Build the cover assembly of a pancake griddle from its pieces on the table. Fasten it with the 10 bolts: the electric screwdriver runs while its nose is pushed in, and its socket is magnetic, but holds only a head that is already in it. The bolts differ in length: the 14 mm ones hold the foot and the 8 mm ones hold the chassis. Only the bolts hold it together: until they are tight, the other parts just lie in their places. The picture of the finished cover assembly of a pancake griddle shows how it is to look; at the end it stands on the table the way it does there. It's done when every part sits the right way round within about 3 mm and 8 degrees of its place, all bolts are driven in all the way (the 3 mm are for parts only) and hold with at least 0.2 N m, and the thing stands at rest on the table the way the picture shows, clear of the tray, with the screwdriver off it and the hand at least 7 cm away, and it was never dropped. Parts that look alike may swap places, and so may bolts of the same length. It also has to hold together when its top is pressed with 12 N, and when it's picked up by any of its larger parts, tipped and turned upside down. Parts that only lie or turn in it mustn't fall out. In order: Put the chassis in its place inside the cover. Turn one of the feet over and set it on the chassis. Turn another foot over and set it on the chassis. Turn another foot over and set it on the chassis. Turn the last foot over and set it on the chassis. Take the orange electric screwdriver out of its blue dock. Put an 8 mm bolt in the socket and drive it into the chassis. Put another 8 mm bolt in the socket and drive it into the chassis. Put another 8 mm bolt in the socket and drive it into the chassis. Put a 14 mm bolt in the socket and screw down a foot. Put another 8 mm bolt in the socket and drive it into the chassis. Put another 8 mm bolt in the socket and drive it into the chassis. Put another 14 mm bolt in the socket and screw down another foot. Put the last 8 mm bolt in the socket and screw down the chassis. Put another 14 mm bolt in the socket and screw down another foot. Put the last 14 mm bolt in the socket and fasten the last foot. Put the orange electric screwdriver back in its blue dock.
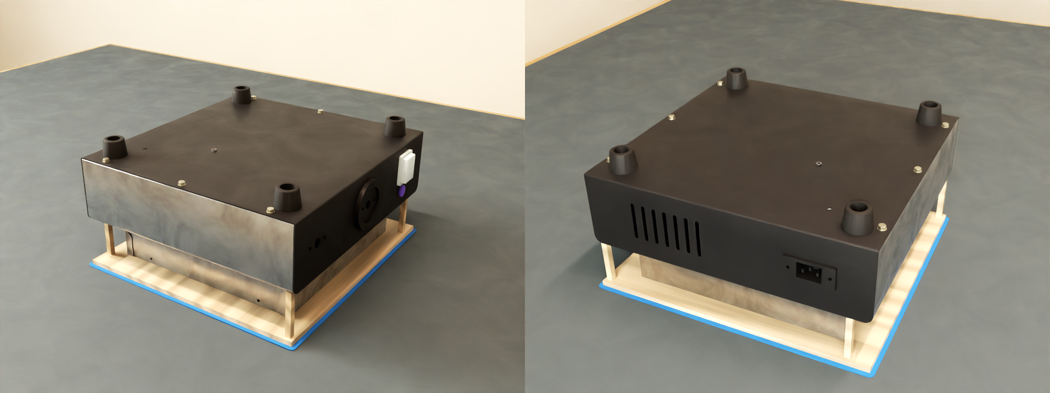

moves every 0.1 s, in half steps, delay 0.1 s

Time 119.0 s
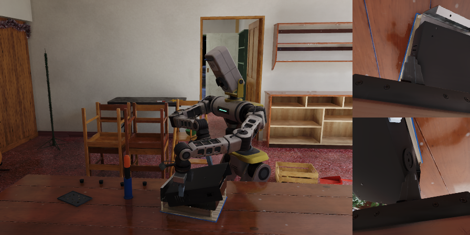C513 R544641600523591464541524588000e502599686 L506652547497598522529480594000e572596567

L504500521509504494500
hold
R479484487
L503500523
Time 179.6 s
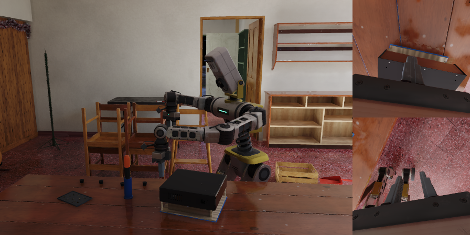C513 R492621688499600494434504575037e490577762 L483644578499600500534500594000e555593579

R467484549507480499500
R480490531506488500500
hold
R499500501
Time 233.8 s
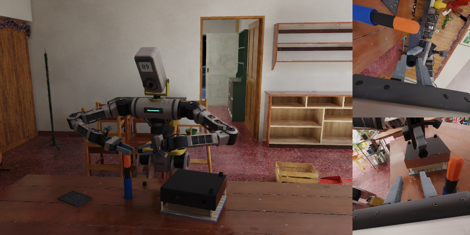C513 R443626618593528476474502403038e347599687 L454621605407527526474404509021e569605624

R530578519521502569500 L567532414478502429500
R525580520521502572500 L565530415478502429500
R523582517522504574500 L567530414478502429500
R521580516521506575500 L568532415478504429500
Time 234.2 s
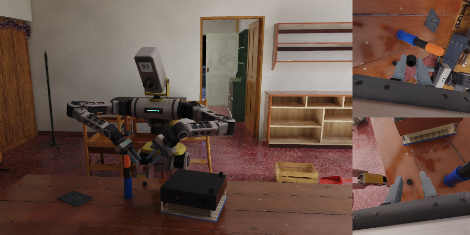C513 R450644623562577485472503404038e357577665 L470628584438577517427436525021e563591617

R523578517519506571500 L568532418479506431500
R521574518517506565500e650488413 L567530423482504433500
R518560516512504550500 L550524439485504448500
R513542513508502531500 L531518461489504466500
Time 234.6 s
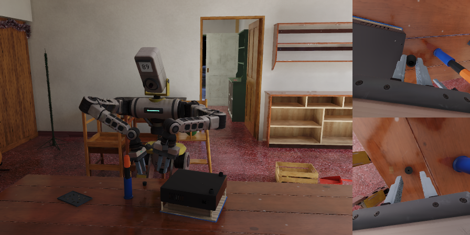C513 R454659626520598495467502406038e387569642 L484634569478597506408478532021e550583610

R507522510506500514500 L514512483494504483500
hold
L500502500
R501500499500500500500
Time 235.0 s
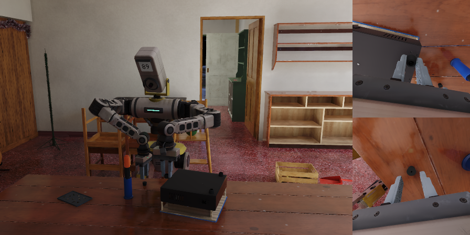C513 R457667629500600500466500406038e398571638 L490637561500600499406501535021e545581608

R501500499
hold
hold
hold
hold
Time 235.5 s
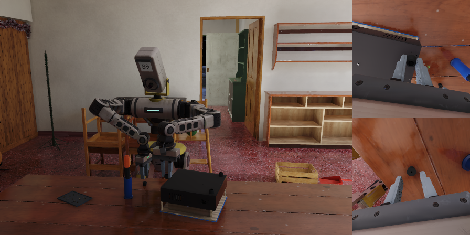C513 R457667628500600500466500406038e398571638 L490637561500600500406500535021e545581608

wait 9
R500506500 L500506500
R500512500 L500514500
R501522499 L499526499
R500530497 L497532497
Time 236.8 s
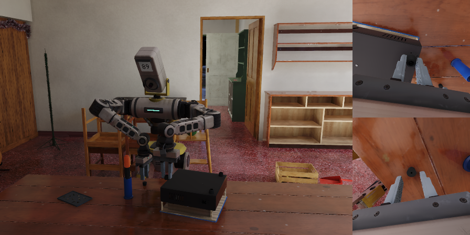C513 R457668628500600500466500406038e398572638 L490639561500600500406500535021e545582608

R499532499 L499532499
R499530501500500500496 L501528501
R500520500 L501520501
R501512499500500500490 L500516500500500500508
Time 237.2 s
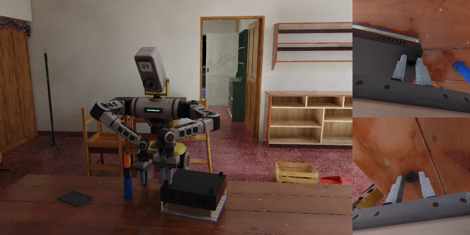C513 R457674628500600501466501406034e399577637 L490645561500600500406500535021e544585608

L500510500
R500502500 L500506500
hold
R500502500500500500493 L500502500500500500514
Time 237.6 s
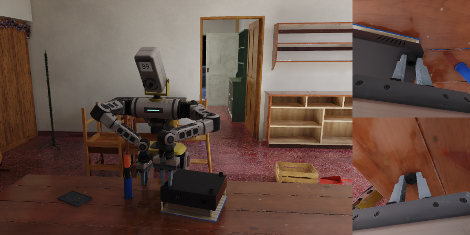C513 R457676628500600501466500406024e400578637 L490647561500600500406500535022e544586608

L500502500500500500505
hold
L500500500
L500500500500500500504
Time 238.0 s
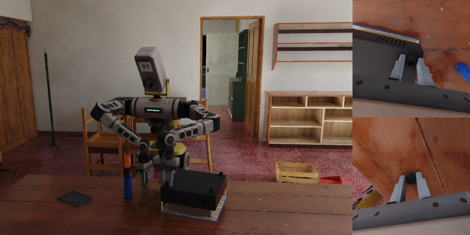C513 R457676628500600501466501406023e400578637 L490647561500600500406500535027e544586608

L500494500
L503488500
L501478499
L499472499
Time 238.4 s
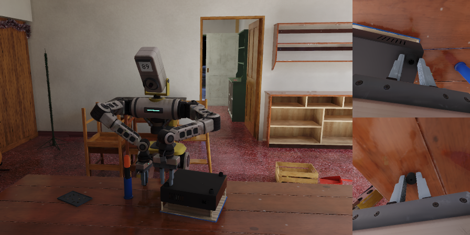C513 R457676628500600501466501406023e400578637 L490646561500600500406500535031e545586608

L499476499
L500484500
L500490500
hold
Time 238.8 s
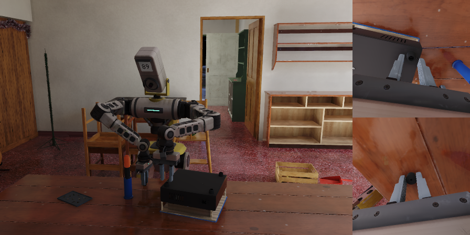C513 R457676628500600501466500406023e400578637 L490641561500600499406500535031e545584608

hold
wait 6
R500500500 L497500503501498501505
R501494501 L490496513504498510500
R500484500499500499500 L481490527507498524500
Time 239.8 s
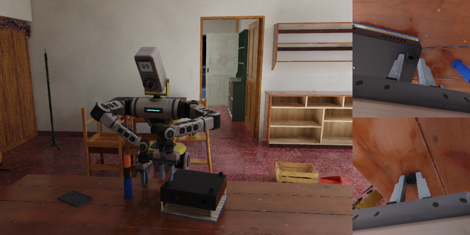C513 R457676628500600501466500406023e400578637 L490641561500600500406500534036e545583608

R497466497496500490500 L470482547511498542500
R493452493493498476500 L459474563517498557500
R486440489490498459500e401470542 L453470575519498565500
R482432487486498446500 L449468579522496571505e573534543
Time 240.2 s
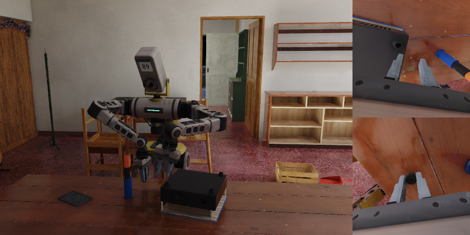C513 R456669627508600498466500406023e393574639 L483637570472596508410471532036e555587612

R479426487482496436500 L449464585522496574500
R477424486481496432500 L449460587522498574503
R475424483481496432500 L452460585522498571500
R476422479481498435500e400582618 L454460576522498568500
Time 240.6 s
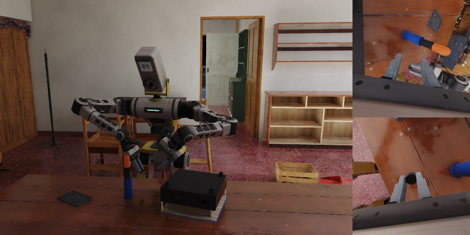C513 R452656625544589488469503405023e365573656 L474631586433572518432430523042e569595622

R473420479481498435500 L459462572522498568500e525554540
R469418483481498435500 L463462571522500565500
R465416484479498433500 L470466558518500555500
R466420486479498433500 L477480545514500542500
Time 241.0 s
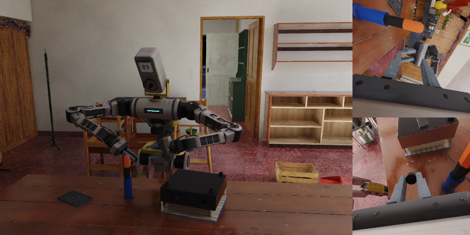C513 R446636620583551477472503404023e349591680 L464621604406522526479402507042e575606630

R475424480479500439500 L477486528508500525500
R489436480483500449500 L472494520504500510500
R513458482489500466500 L465500513
R533480482494500480500 L458502511501500501500
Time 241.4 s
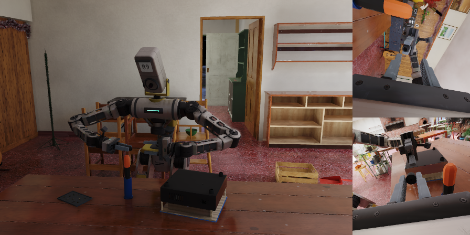C513 R440621617596509473473500404023e348607691 L459618611404500527500400500042e574614633

R537494486 L460500511
R531500492 L467500510500500500497
R518500496 L477498506
R510500499 L486500503500500500488
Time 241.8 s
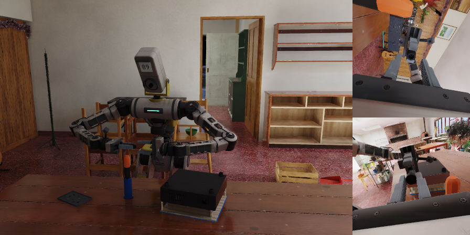C513 R446618614596500473473500404023e351612687 L451618613404499527500400500042e569617630

L493502501
L497502500500500500491
hold
L500500500500500500495
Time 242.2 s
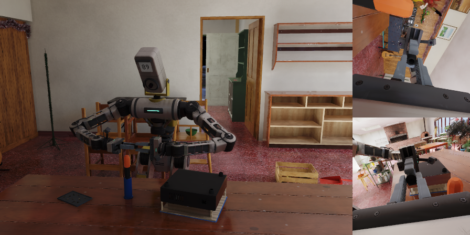C513 R448618614596500473473500404023e352612686 L448618614404499527501400500021e567617629

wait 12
R500500500500498500515
hold
R501500499500500500509
R500500500
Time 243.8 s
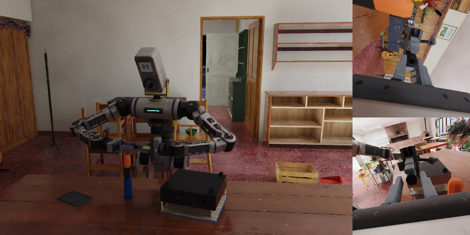C513 R448618614597500474474500403038e352612686 L448618614404499527501400500021e567617629

R497500503500500500503
R482500507 L500500500499500499500
R462500513501500501500 L501500499
R443500517513502510500 L516502499496500487500
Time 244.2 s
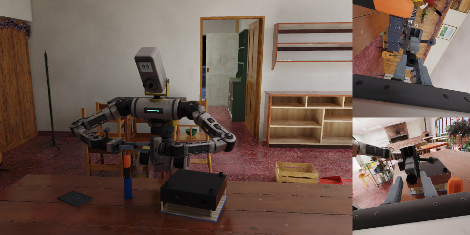C513 R448618614597500474474500403039e351612687 L448618614404499527500400500021e567617629

R432500517524502519500 L531508497492500475500
R433502518537504531500 L555516496485502456500
R438504519549508541500 L574524495480502441500
R442504521555514547500 L588530492478502432500
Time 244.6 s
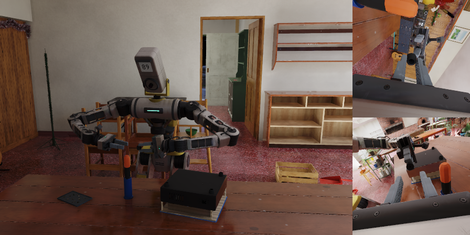C513 R435618617596513473472509404039e346601695 L453620613405513526487401504020e573607628

R442504524556518548500 L593534492478502429500
R442504524555524550500 L596536489478502429500
R442502524553528551500 L598534488476502428500
R440498522549532553500 L598532488478504426500
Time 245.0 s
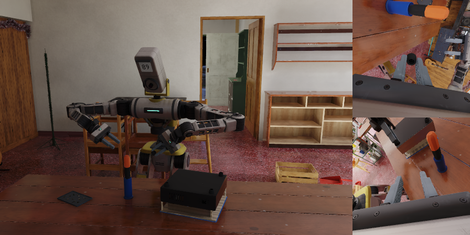C513 R422619622581554477455533417039e343586699 L472626612423561521442421520021e580590631

R436498521545534551500 L599530486481504426500
R433496521541538553500e506458477 L598530488481504429500
R433494521537540554500 L595530488481504432500
R438494522531540554500 L575524490485504448500
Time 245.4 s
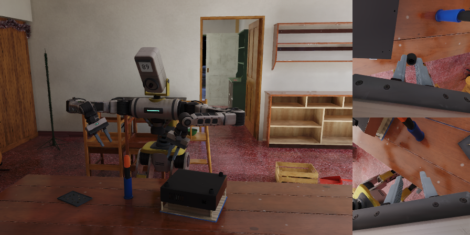C513 R407619628545588486421532449039e344578696 L496633608471595508410470532021e579584629

R440496522527540552500 L550518493490502465500
R455494520520532543500 L524512499496502479500
R470496513513522530500
R484500507507510516500 L501502501
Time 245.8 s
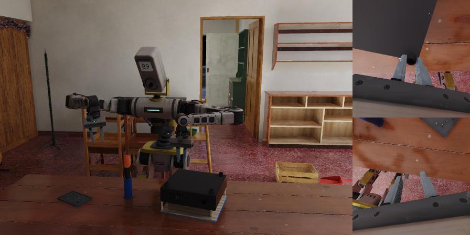C513 R395617632508600497403507478039e346571690 L507637607500600499406500534021e577583627

hold
R501500501501500501500
hold
hold
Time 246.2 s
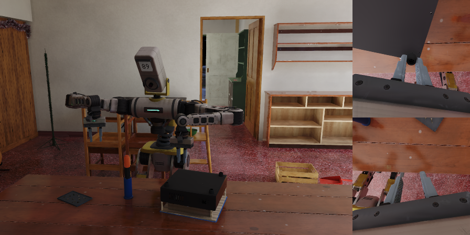C513 R393617633500600500401500483039e346570688 L507637607500600499406501534021e577583627

hold
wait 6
L500502500
L499508501
L499516504
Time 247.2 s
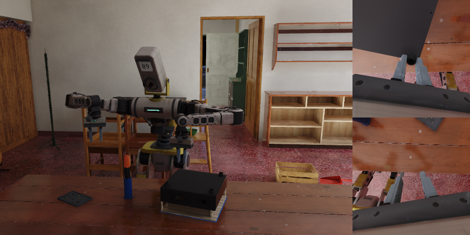C513 R393617633500600500402500483039e347570688 L507638607500600499406500534020e577583627

L497528506
L496534504
L496530504
L497524503
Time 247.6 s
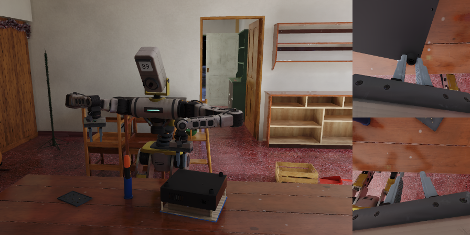C513 R393617633500600500402500483039e347570688 L507644608500600500406501534020e576585626

L499518501
L500512500500500500515
hold
hold
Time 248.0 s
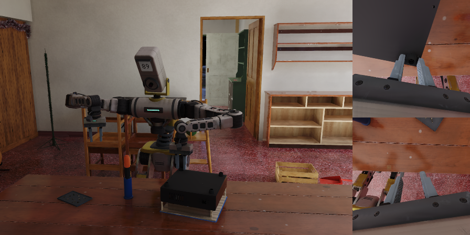C513 R393617633500600500402500483039e347570688 L507647608500600500406500534036e576586626

L500500500500500500494
L500496500500500500496
L499484499
L496470496
